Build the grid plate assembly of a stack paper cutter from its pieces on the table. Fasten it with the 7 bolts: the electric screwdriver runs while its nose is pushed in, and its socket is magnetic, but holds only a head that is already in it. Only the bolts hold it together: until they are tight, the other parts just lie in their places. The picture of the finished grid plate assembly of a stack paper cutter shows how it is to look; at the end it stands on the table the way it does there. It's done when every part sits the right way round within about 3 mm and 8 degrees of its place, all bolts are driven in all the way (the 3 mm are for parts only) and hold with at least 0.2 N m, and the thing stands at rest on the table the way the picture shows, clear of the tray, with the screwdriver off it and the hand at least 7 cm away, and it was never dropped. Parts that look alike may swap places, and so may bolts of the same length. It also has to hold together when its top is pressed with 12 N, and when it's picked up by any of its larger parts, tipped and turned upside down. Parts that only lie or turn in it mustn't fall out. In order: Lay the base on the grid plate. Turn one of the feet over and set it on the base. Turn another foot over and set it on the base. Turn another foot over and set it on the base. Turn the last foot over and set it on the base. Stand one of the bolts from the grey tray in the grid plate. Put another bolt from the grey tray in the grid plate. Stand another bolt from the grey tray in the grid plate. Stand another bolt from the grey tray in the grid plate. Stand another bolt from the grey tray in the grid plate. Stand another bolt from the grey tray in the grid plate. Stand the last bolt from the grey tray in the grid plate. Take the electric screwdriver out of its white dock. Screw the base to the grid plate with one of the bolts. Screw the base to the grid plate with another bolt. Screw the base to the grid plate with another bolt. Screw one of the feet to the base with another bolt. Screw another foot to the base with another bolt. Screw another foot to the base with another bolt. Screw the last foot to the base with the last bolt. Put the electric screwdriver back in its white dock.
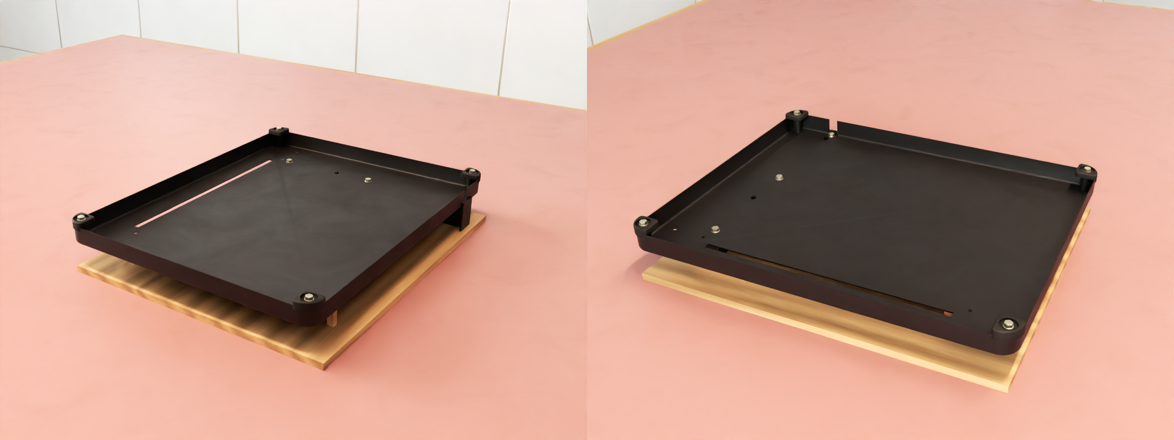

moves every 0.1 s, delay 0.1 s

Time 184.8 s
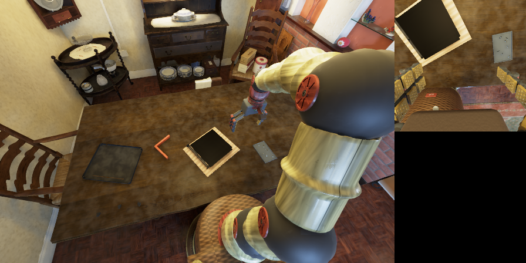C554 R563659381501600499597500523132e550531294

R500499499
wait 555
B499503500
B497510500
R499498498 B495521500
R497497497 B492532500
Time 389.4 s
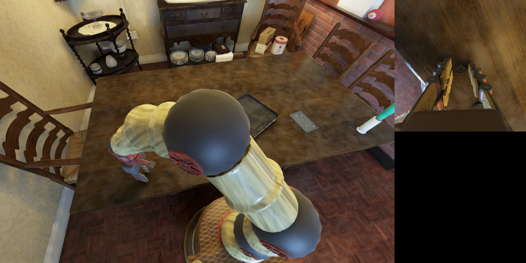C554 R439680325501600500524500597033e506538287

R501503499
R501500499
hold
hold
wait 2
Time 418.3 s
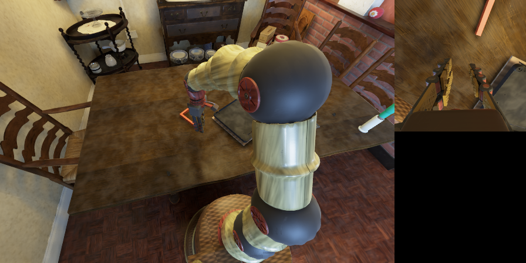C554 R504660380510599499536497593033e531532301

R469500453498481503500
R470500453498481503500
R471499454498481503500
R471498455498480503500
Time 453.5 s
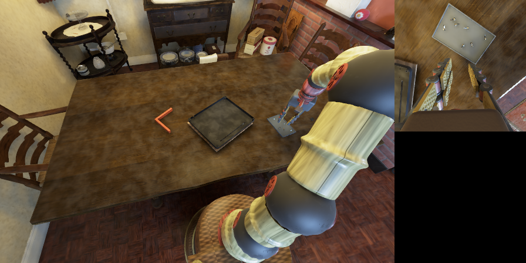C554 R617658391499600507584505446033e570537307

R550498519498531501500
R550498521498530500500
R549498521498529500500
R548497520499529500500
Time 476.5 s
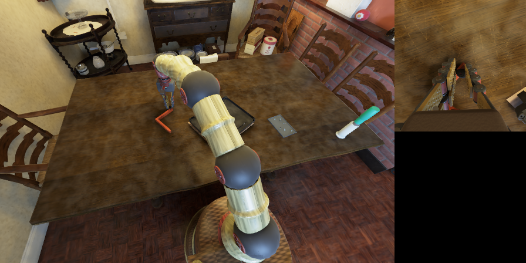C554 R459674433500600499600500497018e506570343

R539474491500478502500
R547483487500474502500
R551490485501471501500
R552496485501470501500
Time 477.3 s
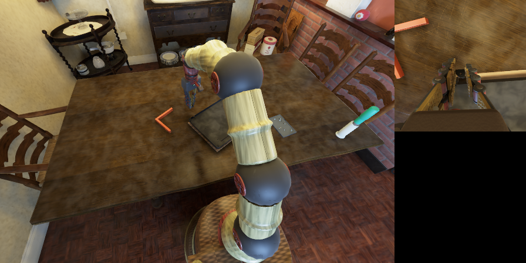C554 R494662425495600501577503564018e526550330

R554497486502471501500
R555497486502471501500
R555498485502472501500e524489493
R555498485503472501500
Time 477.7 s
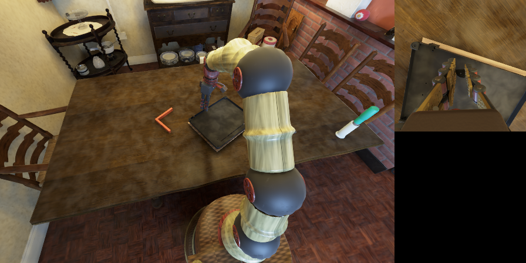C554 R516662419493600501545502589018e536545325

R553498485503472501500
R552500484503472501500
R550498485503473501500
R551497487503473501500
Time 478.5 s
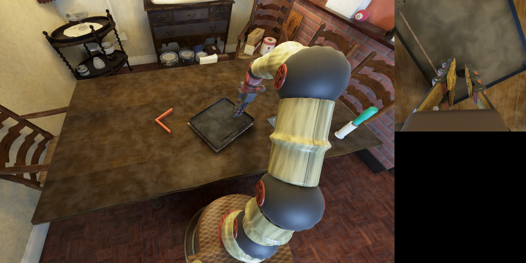C554 R558663408486599502469494595018e554541317

R547502488503477500500
R536503490503482500500
R523503493502488500500
R510500495501494500500
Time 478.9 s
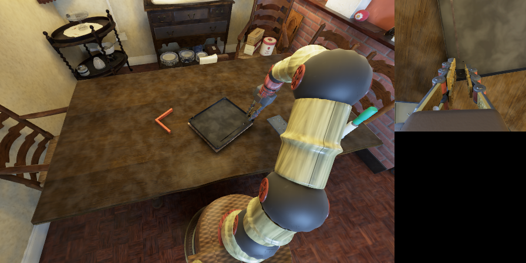C554 R576664404484599502441489580018e561542316

R503499497
hold
hold
hold
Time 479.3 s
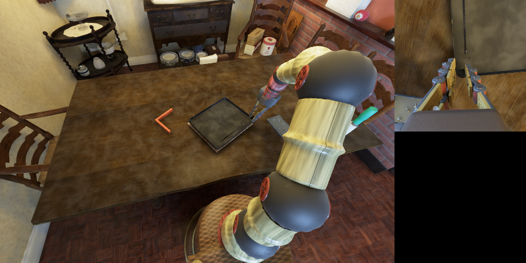C554 R579665403484599502437488577018e563542316

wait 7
R502501501
R505504502499501499500
R507507503497502499500
R506508504497502499500
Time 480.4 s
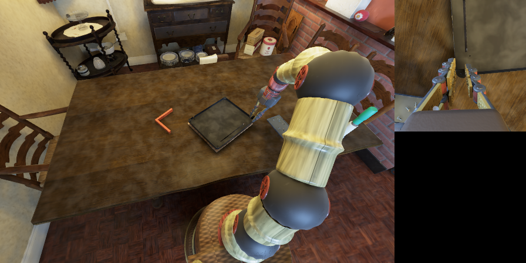C554 R581666404484599501438489577018e563543318

R504507503
R502505500
R500503498
R498502498
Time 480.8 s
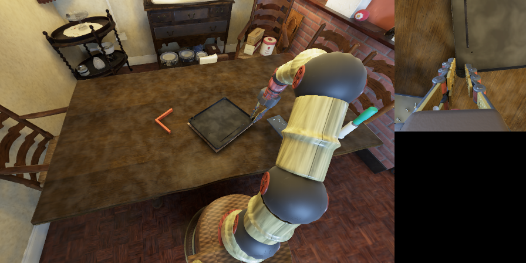C554 R582670404485599499439491578018e565546321

R498501499
R498500499
hold
R498498499
R498499499
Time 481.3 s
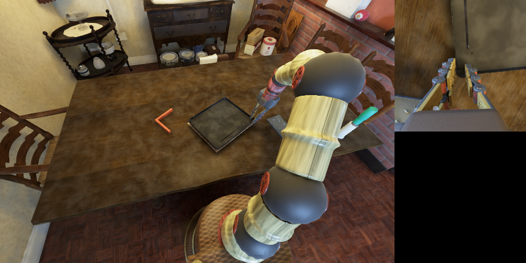C554 R582671405485599499439491578018e565546321

hold
hold
R499499499
hold
hold
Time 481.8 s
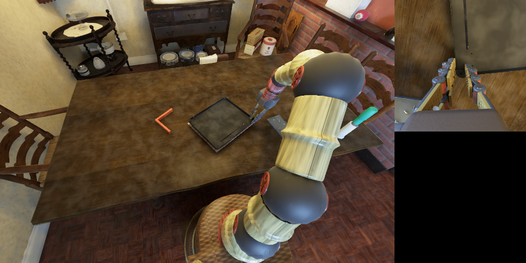C554 R581671405485599499439491578018e564546321

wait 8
R499499499
hold
hold
hold
hold
hold
hold
R500499499500500500514
R500499499500500500512
hold
hold
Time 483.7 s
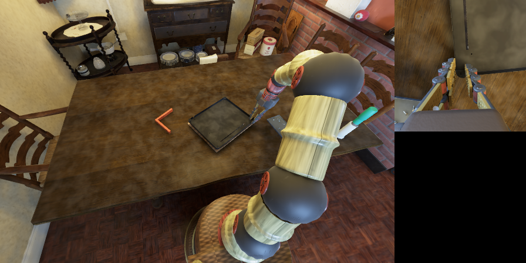C554 R581671405485599499439491578018e565546322

R499498499
hold
hold
hold
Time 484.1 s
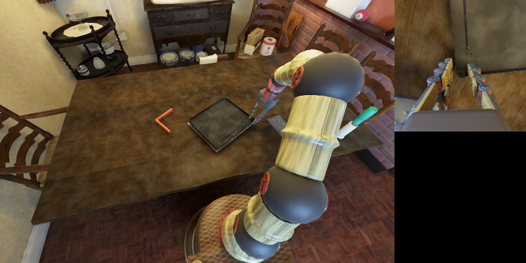C554 R581671405485599499439491578030e565546322

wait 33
R500495499500501499500
R501491499500503499494
R504486499499508499500
R510483498498515499500
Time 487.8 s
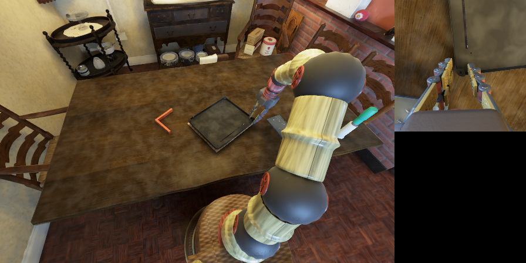C554 R582670405486599499441492580030e564546321

R516484497497524499504
R520487495496530498500
R522492495495534497515
R522494496495535497500
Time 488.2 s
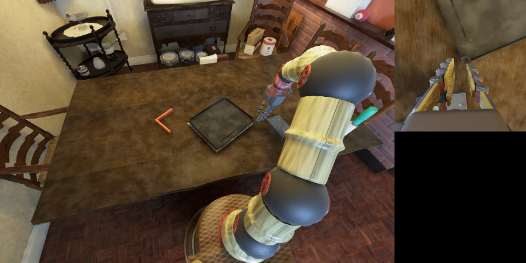C554 R589664404487599499472497596025e566544319

R522497496496535497495
R522497496497535497500
R522497495497535497500
R523497494497535497500
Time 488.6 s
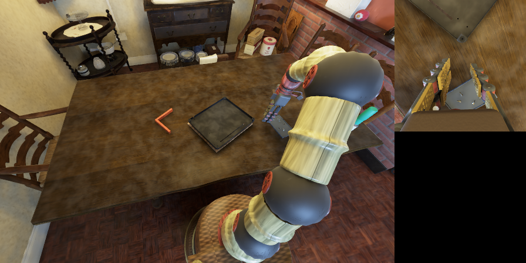C554 R598664403491600500522503597038e568544318

R524498493497535497500
R523498494497535497500
R522499494498535498500
R522500495498535497500
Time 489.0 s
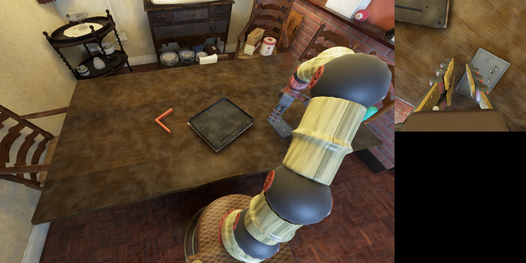C554 R608664401494600499566505575024e571545318

R523502495498536497500
R523503496498536497500
R523505495499535498500
R522506494499535497500
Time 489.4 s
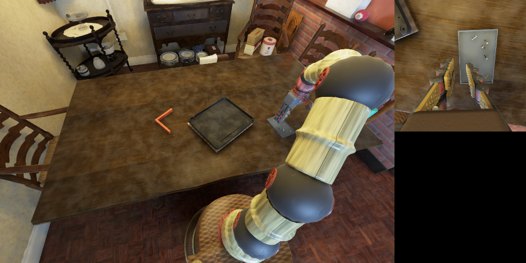C554 R618665400497600499594503533024e575546318

R521510493500534497500
R519517494500531498500
R516519495500524498500
R512516497500516498500
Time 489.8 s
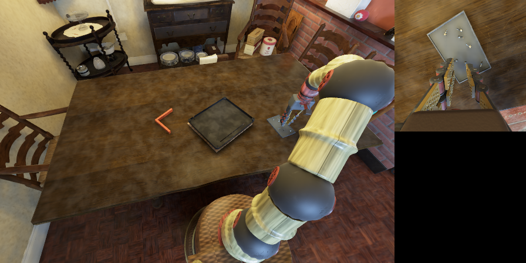C554 R627671397499600499599501488024e579548319

R506508499500509499500
hold
hold
hold
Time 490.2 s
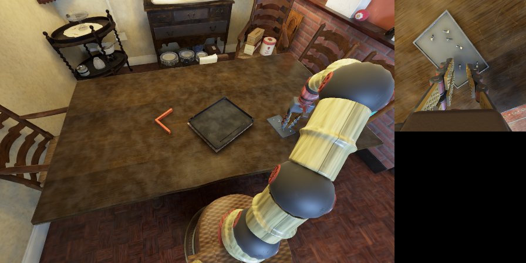C554 R629675397500600499597500477024e581551321

hold
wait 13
R499499499500500500488
R499501499500501500500
R500505499500503500500
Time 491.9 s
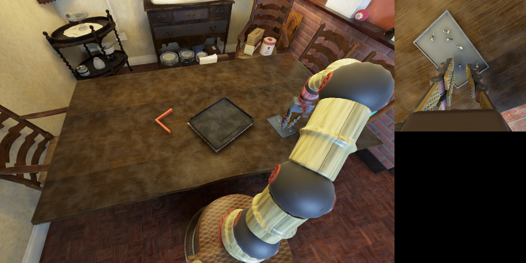C554 R629675397500600499597500477024e581551321

R500509500500504500500
R500512500500505500500
R499511500
R499509499501502499500
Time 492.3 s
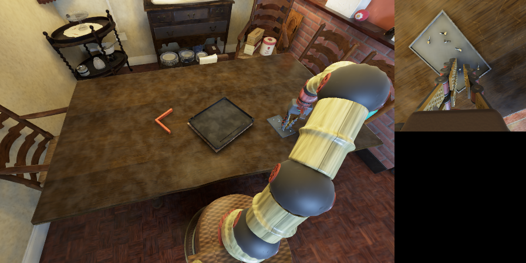C554 R629680397500600499596500471012e582553323

R499506499
R499504499
R499502499500500500500
hold
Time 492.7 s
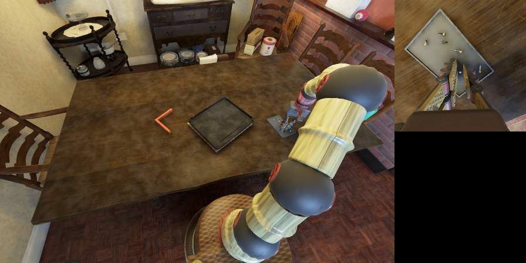C554 R629683397501600500595499470012e582554323

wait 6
R500500499500500500494
hold
hold
R499500499
hold
hold
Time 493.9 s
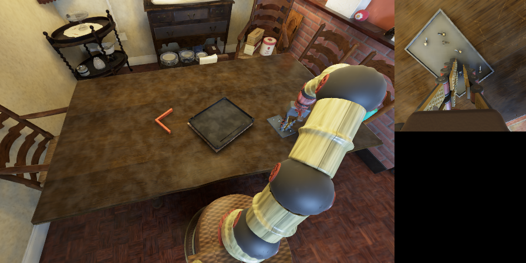C554 R629683398500600499595500470012e583554324

R500497499
hold
R500499499
R499500499
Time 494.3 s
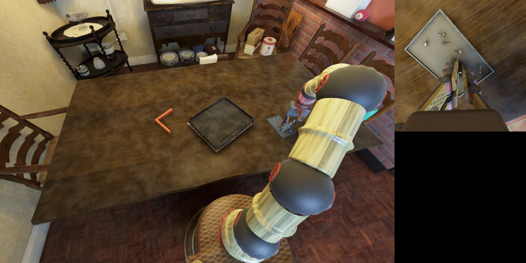C554 R629683397500600499595500470006e582554324

hold
R499499499
R498495499
R497488499
R492476499501502500500
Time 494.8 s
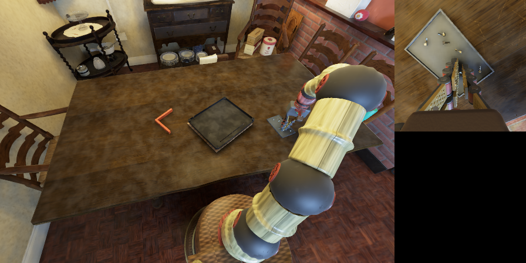C554 R629682397500600499595500470006e582554324

R486467498502504499500
R476464497503507499500
R467467495503509499500
R458475493504511499500
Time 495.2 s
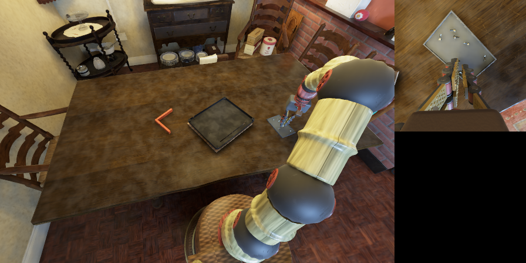C554 R622670397501600502593499463006e577547318

R451483492505513499500
R448490493506513500500
R447492494506513500500
R448494494506513500500
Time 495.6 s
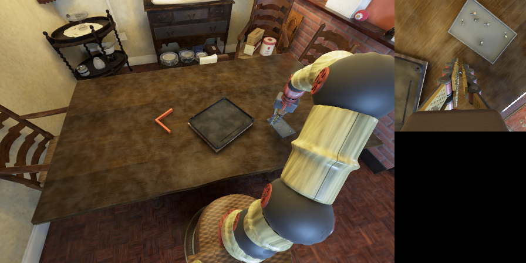C554 R603664394504599510585501448006e565539308

R448496493506513500500
R448499492506512500500
R448501492506511501500
R448502493506511501500
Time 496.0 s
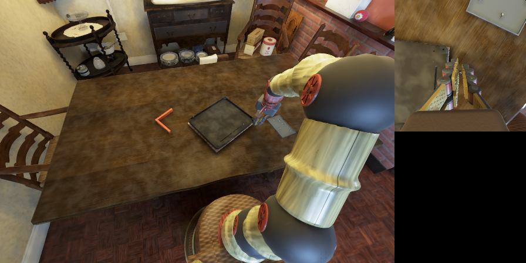C554 R582663392508598517575506434006e555534298

R450504493506511501500
R454507493506510501500
R460511494505508501500
R472512496504505502500
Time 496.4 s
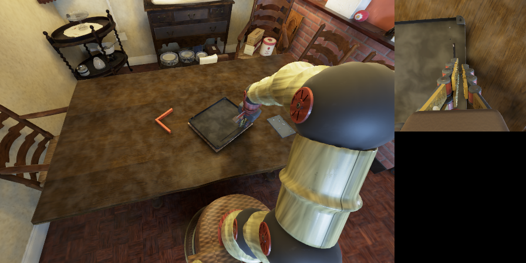C554 R562666389511596524564512424006e548533292

R484510498502503502500
R495505498
hold
hold
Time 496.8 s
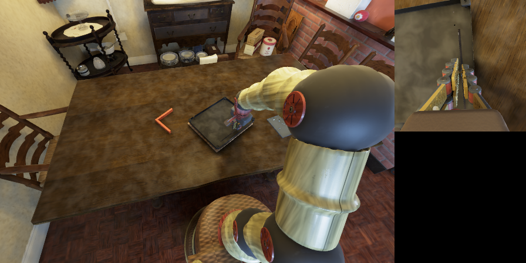C554 R556670388511596526561514422006e546534292

hold
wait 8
R500499499
R499501500
R499504500500501500500
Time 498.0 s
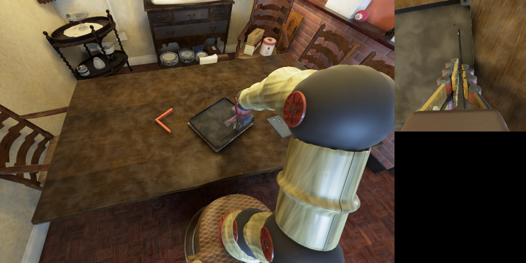C554 R556670388510596526561515422006e546534292

R499507500
R500508499
R500506499
R501503499501500500500
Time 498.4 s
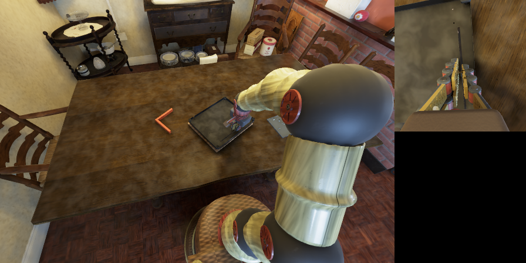C554 R556673389511596526560514421006e546535294

R501501499
R501500498
hold
hold
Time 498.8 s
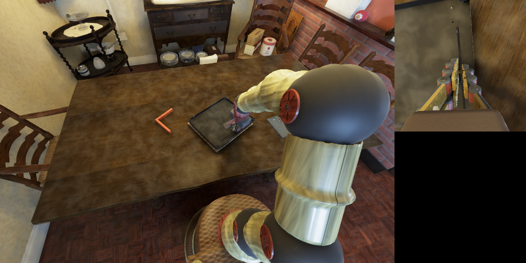C554 R556674388511596526560515421006e546535295

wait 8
R500498499500500500506
hold
hold
hold
hold
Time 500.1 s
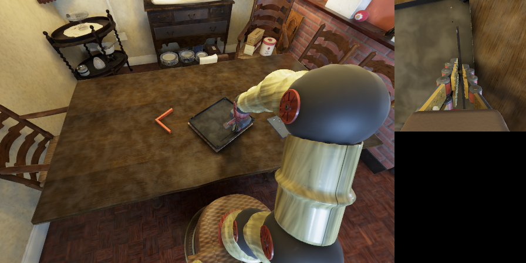C554 R556674388511596526560515421011e546535294

hold
hold
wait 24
R501495500
R502490500500501500504
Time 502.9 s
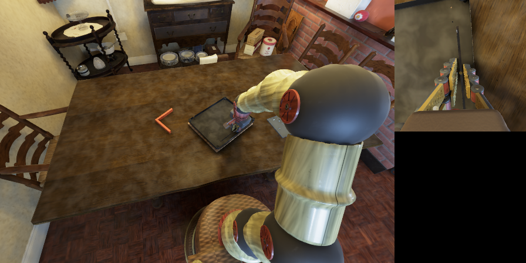C554 R556674388511596526560515421012e546535294

R509483501499502501500
R519477502498503502500
R533477504497504503500
R543481506496505503500
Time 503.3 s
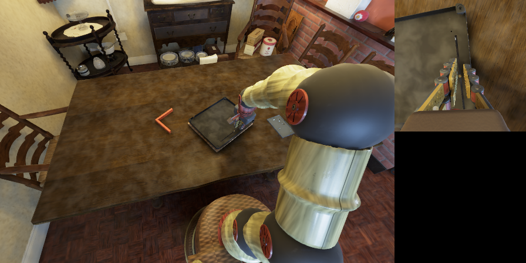C554 R561667389510596524557515419015e547534292

R551487506494506503500
R555492506494506503500
R556497507494506503500
R555499509494506503500
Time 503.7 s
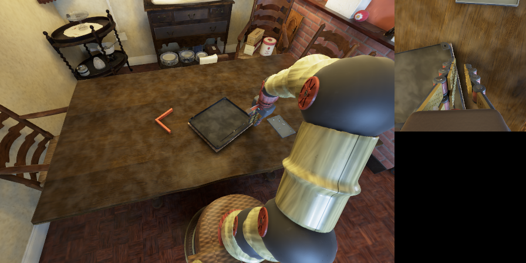C554 R582663392506598516550511414016e553534297

R556500509494506502500
R558501508494505502500
R557506506494505502500
R554511505495504502500
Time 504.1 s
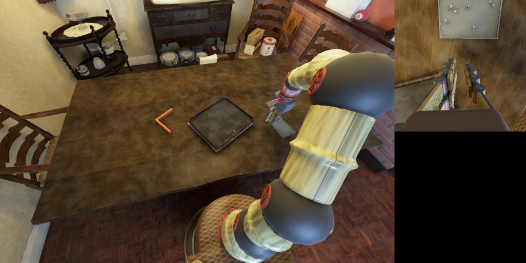C554 R605664396502600507543505410016e564539308

R545519504495504501500
R536525504496503500500
R524525502
R516520501499501499500
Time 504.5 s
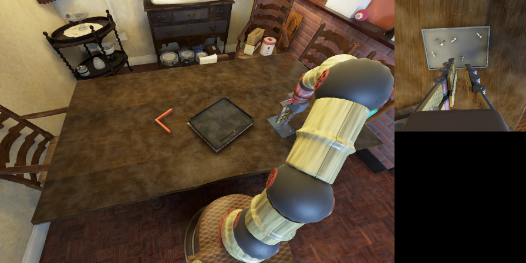C554 R622673398499600500538500408016e576548319

R507510500
R502503499
hold
hold
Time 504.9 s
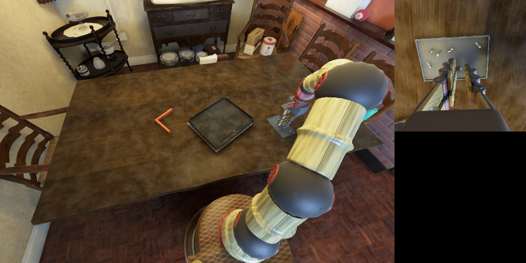C554 R625677398500600499538499407016e579551322

hold
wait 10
R499500499500499500500
R499504500500497500500
R499508501500495500500
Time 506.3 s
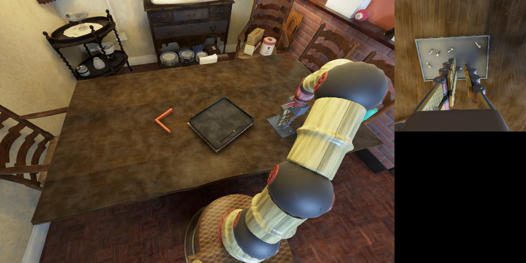C554 R625677398500600499538499408016e579551322

R500510501500496500500
R500508500500497500500
R499505498
R498503498
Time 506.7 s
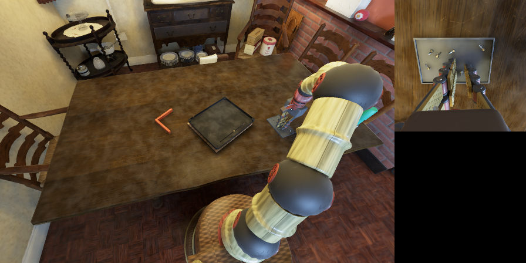C554 R625682399500600499543499410016e580553324

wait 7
R499499499500500500491
hold
R498500499
hold
